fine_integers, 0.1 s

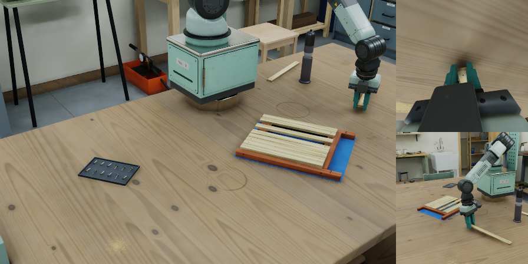R 374 371 25, -7 13 -99, -88 -47 0, 22. Camera 1258 -960 778, -71 50 -50, 58 82 0
37379,37141,2466,-26202,15799,1977,2173

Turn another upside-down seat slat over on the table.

37378,37216,1619,-26708,16117,437,1952
